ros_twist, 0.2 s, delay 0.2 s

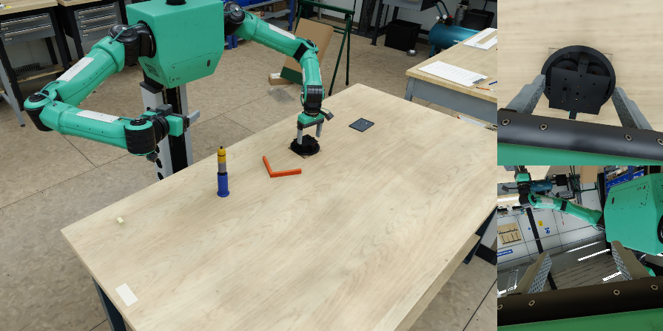R 515 -318 423, -43 89 -14, -90 -43 0, 84. L 521 306 73, -1 1 -100, -19 -98 -1, 92. Base. Camera 1381 -869 960, -59 56 -59, 69 73 0

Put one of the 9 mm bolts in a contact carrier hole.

right_twist: {linear: {x: 0.000, y: 0.000, z: 0.000}, angular: {x: 0.00, y: 0.00, z: 0.00}}
right_gripper: {position: 0.084}
left_twist: {linear: {x: 0.051, y: -0.011, z: 0.105}, angular: {x: -0.03, y: -0.03, z: 0.00}}
left_gripper: {position: 0.092}
cmd_vel: {linear: {x: 0.000, y: 0.000}, angular: {z: 0.00}}
